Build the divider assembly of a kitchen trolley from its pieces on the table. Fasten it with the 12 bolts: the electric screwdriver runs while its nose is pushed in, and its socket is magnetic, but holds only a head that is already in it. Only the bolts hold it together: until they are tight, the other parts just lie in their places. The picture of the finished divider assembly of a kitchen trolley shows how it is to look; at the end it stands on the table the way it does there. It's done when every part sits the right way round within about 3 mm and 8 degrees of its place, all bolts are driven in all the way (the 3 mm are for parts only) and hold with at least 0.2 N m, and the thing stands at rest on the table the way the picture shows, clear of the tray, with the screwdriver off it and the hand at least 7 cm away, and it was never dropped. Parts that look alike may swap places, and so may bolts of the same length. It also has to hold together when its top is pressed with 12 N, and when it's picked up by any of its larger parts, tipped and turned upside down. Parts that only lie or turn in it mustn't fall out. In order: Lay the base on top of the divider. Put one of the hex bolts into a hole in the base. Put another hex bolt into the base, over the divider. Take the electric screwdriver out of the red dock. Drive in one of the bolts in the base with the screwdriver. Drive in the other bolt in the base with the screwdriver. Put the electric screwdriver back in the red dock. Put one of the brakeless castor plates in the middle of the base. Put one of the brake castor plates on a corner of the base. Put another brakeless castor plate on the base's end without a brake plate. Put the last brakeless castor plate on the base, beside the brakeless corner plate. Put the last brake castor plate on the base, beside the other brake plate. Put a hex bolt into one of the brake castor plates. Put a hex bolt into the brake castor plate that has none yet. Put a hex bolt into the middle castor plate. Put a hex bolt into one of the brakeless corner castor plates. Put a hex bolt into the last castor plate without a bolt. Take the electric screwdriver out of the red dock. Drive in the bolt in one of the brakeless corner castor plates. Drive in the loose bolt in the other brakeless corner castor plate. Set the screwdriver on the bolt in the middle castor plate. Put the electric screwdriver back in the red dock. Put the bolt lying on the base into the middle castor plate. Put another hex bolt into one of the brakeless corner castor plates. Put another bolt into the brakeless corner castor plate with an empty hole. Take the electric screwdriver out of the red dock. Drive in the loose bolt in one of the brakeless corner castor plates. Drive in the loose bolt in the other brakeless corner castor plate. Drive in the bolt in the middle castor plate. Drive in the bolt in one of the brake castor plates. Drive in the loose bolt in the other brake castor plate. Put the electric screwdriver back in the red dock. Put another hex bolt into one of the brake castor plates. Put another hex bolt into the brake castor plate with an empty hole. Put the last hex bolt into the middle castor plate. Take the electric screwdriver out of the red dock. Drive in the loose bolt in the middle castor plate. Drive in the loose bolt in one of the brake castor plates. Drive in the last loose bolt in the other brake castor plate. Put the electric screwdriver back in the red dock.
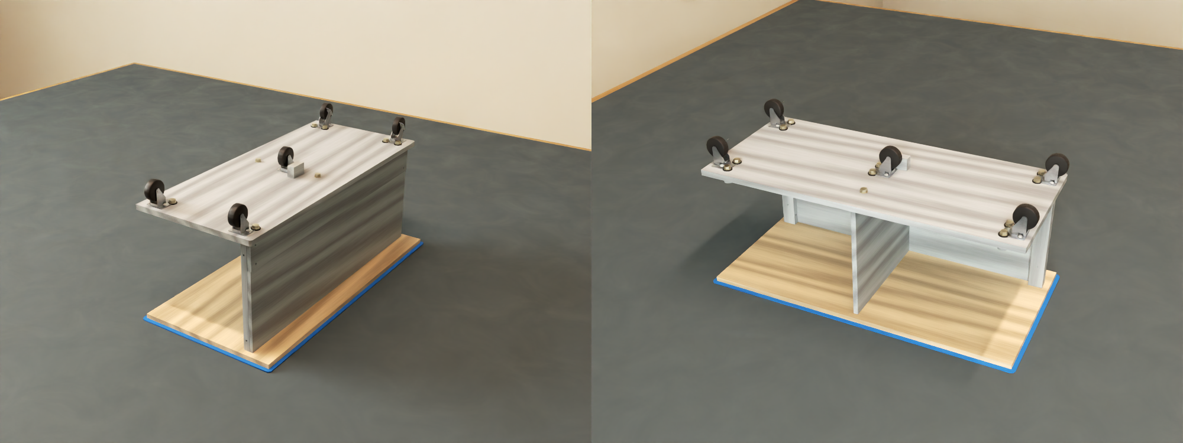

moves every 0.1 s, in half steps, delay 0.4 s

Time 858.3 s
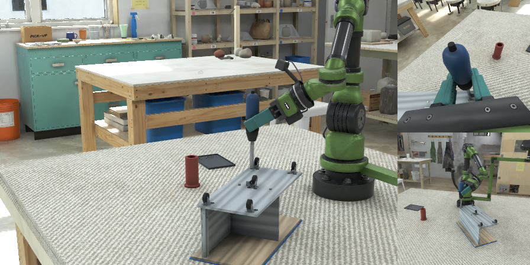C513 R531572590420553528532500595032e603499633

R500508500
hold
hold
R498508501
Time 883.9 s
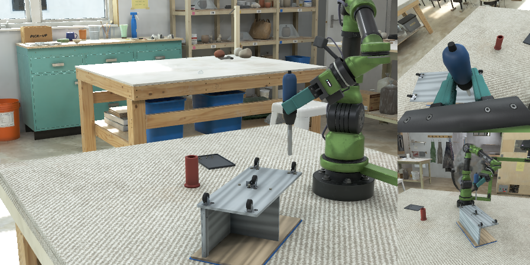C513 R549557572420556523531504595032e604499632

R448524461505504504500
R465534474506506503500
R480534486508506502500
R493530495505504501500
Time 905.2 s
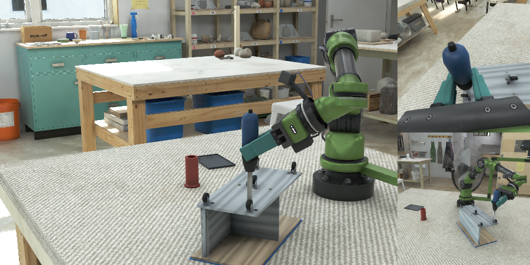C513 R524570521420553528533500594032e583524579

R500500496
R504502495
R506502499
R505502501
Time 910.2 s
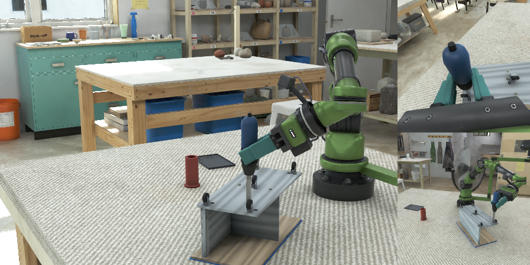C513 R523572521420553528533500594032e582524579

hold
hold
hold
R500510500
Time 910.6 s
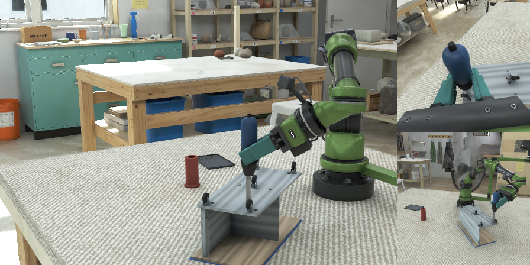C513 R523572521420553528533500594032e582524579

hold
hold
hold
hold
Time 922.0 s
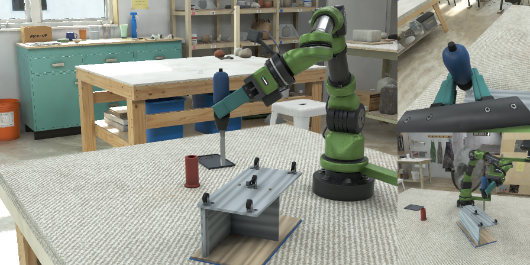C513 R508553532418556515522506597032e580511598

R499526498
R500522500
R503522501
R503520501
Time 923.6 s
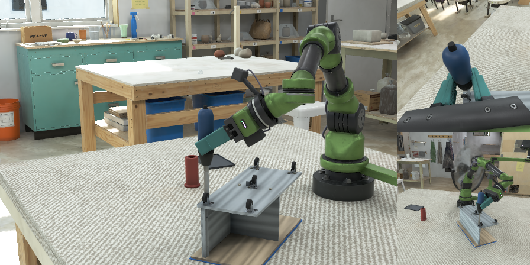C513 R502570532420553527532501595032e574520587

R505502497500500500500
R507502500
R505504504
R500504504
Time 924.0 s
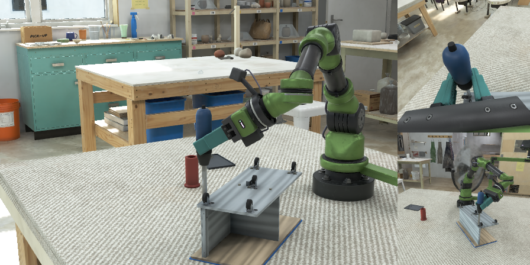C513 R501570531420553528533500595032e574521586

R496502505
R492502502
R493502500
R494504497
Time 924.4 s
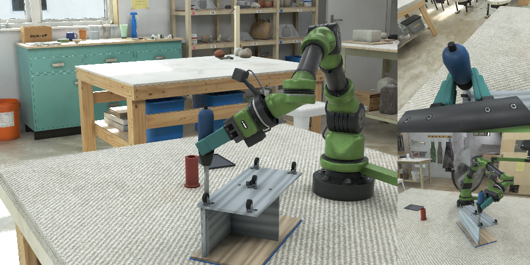C513 R502570531420553528532500595032e574521586

R498504497
R502504496
R504504500
R502504503
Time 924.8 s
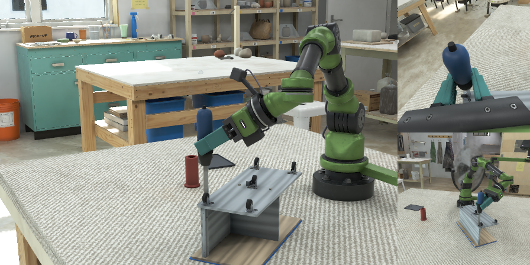C513 R502570531420554528533500595032e574521587

R498504504
hold
R494504501
hold
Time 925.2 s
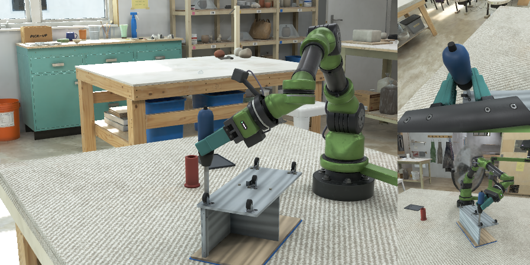C513 R502570531420553528533500595032e574521586

R496506500
hold
R498506501
hold
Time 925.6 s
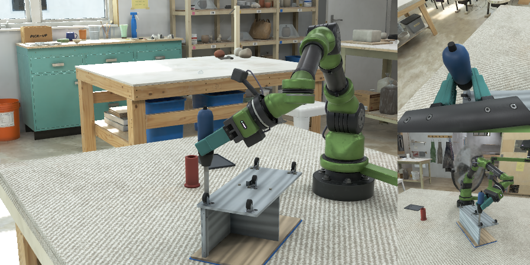C513 R502570531420554527532500595032e574521586

hold
hold
hold
hold
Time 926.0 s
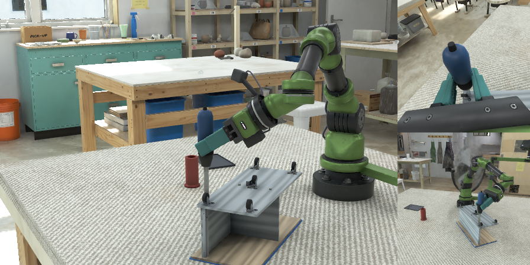C513 R502570531420553528532500595032e574521586

R496502500
R498500501
R498498501
R498496501
R498498501
R500500500
R501500502
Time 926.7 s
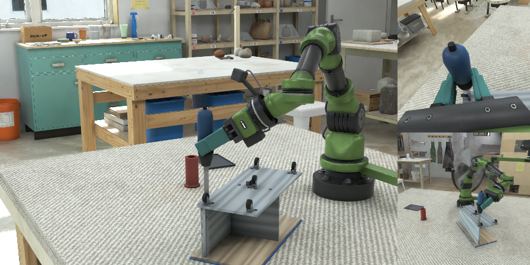C513 R502570531420553528533500595032e574521586

R500500504
R496500505
R492500502
R493502500
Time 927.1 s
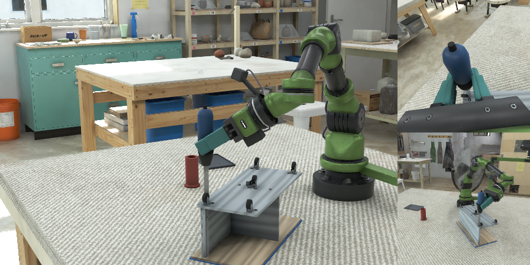C513 R502570531420553528533500595032e574521586

R497502495
R501504495
R507504496
R509504500
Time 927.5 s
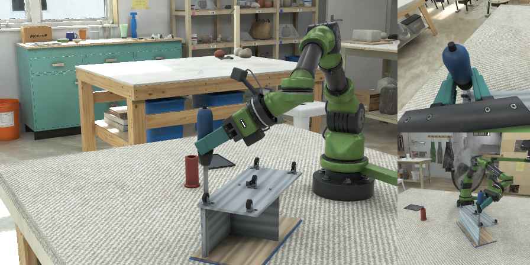C513 R502570532420554527532501595032e574520587

R506504503
R500504504
R495504503
R492504502
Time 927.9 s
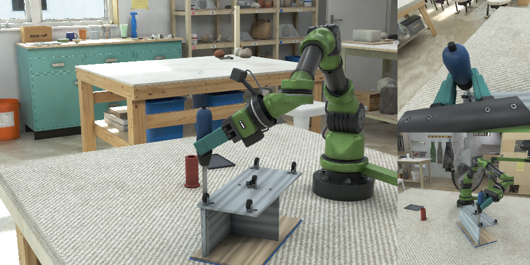C513 R502570531420553528533500594032e574521586

R492502498
R494502497
R500504496
R505506497
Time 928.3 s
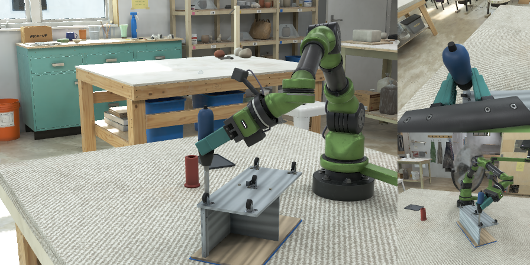C513 R502570532420554527532500595032e574520587

R506506499
R504504502
R499504503
R497506502
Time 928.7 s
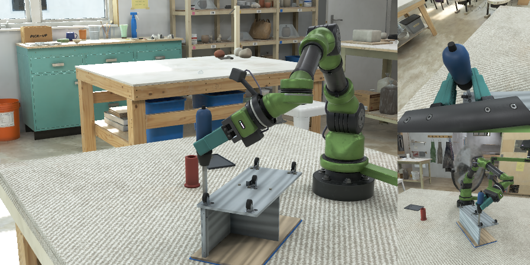C513 R501570531420553528533500594032e574521586

hold
R497506499
R499506498
hold
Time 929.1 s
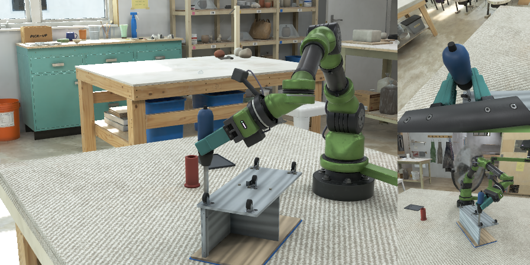C513 R502570532420553527533500595032e574521586

hold
hold
hold
hold
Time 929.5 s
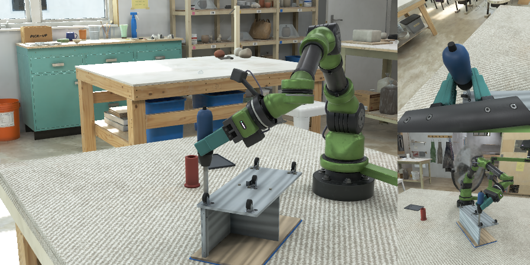C513 R502570531420553528533500595032e574521586

hold
R500502500
R500500500
R500498500
R500498500
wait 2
R499500503
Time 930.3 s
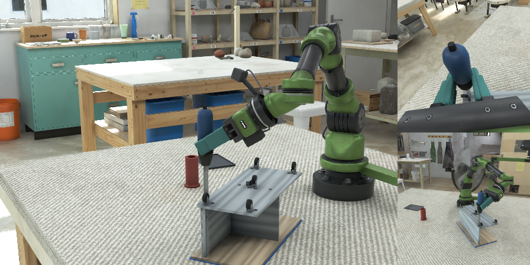C513 R502570531420553528533500595032e574521586

hold
R496500500
R495500499
R498500497
R504502495
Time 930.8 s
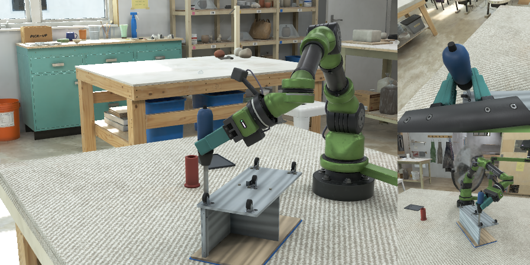C513 R502570532420553527532501595032e574520587

R505502497
R505502501
R502502503
R498502504
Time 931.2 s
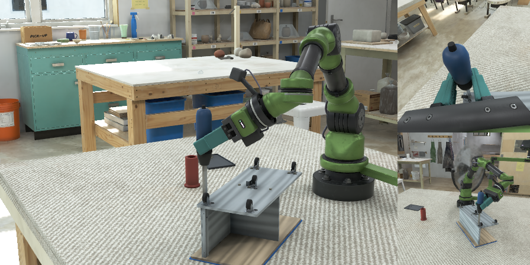C513 R501570531420553528533500595032e574521586

R495502503
R494502501
R494502497
R495504496
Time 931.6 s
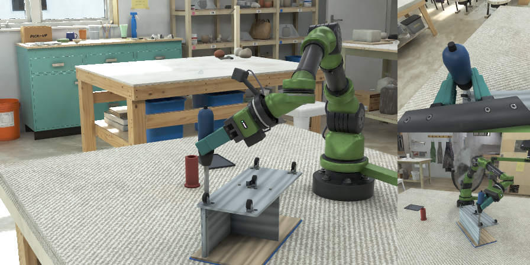C513 R502570531420553527532500595032e575521586

R502504496
R505504497
R505504501
R502504503
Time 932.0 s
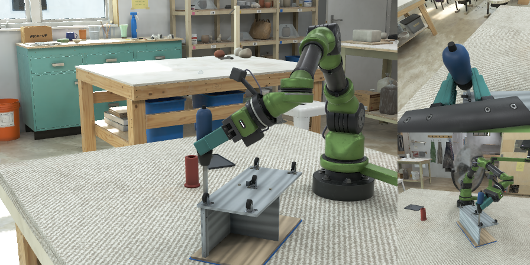C513 R501570531420553528533500595032e574521586

R498504504
R495504503
R494504501
R496504500
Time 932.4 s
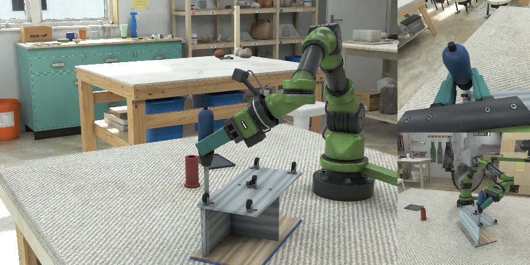C513 R502570531420553527532500595032e575521586

R497506499
hold
hold
hold
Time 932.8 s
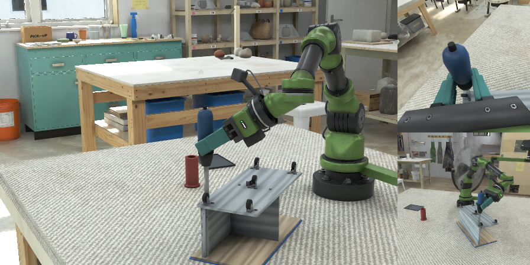C513 R502570531420554527532500595032e574521586

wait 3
R498502501
R498500501
R498498501
R498496501
R500498500
R502500499
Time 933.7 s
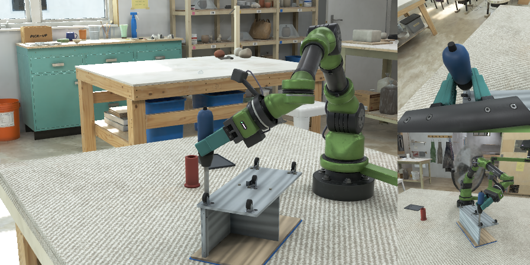C513 R502570531420554528533500595032e574521586

R501502502e493500504
R499502505
R496502505
R492502502
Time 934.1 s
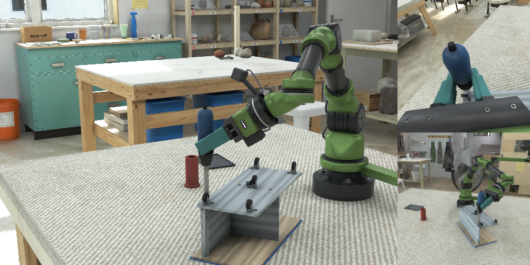C513 R502570531420553527533500595032e574521586

R492502498
R494502494
R502500492
R507500496
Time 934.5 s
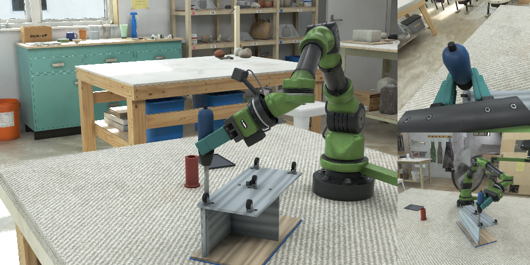C513 R502570532420553527532501595032e574520587

R507500500
R505500504
R500500504
R496502505
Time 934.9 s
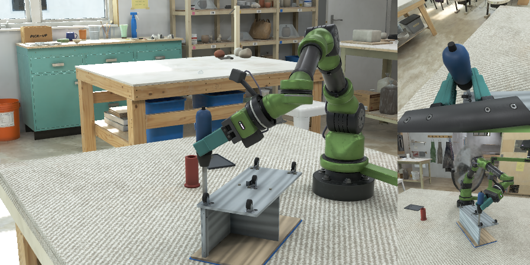C513 R501570531420553528533499594032e573522586

R494502501
R495502499
R498502497
R501502495
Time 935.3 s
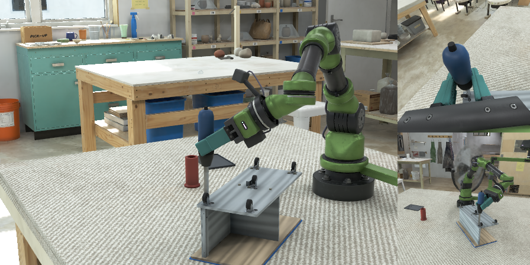C513 R502570532419553527532501595032e574521587

R503502498
R504504500
R504504502
R501504502
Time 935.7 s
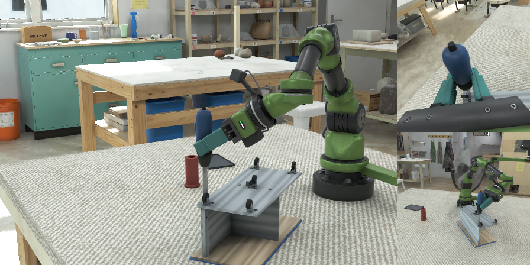C513 R501570531420553528533500595032e573521586

R498504501
R498506501
hold
R500506500
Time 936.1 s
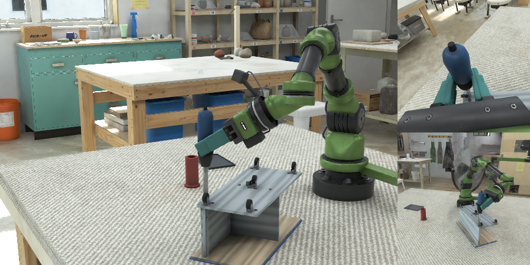C513 R502570531419552528533500595032e574521586

hold
hold
hold
hold
hold
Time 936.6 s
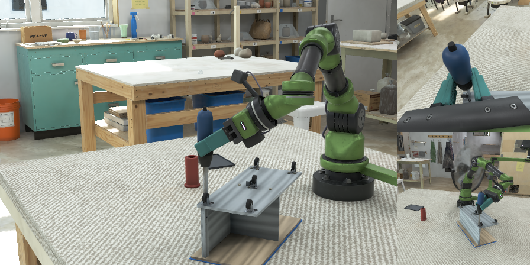C513 R502571531420553527533500595032e574521586

R500506500
hold
R500508500
hold
R500510500
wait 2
R500510500
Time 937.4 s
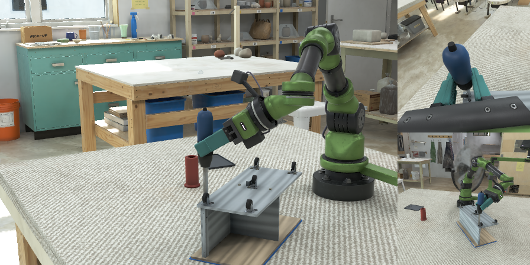C513 R502571531420553528533500595032e574521586

hold
hold
hold
hold
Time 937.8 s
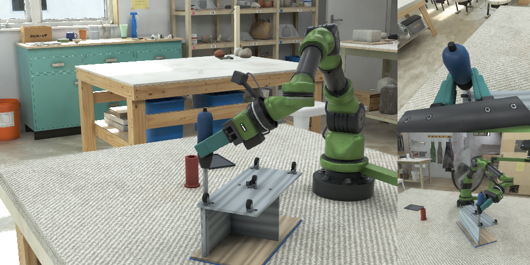C513 R502571531420553528533500595032e573521586

hold
R498510501
hold
hold
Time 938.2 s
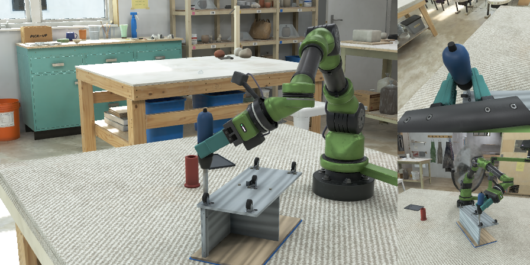C513 R502571531420553528532500595032e573521586

R501508502
hold
hold
hold
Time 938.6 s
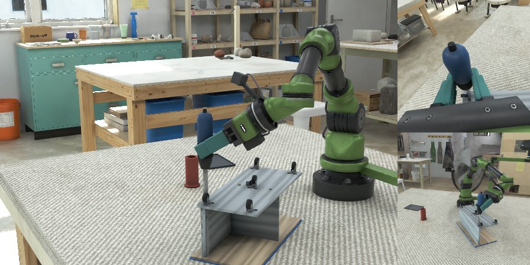C513 R502572531420553528532500595032e573521586

hold
hold
R500510500
hold
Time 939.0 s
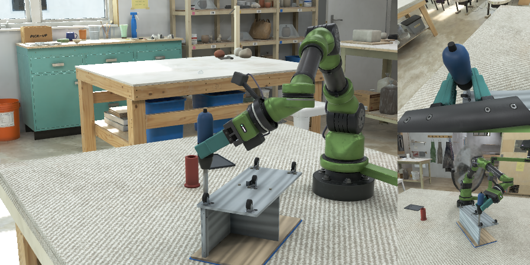C513 R502572531419553527532500595032e573521586

hold
hold
hold
hold
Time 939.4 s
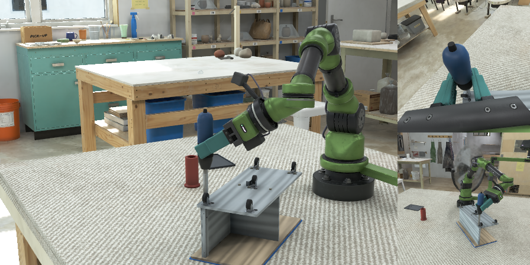C513 R502572531420553527532500595032e573521586

hold
R500510500
hold
hold
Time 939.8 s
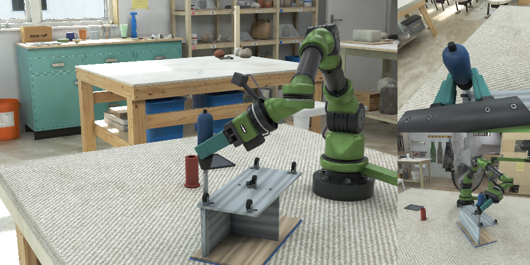C513 R502572531419553528532500595032e573521586

hold
hold
hold
hold
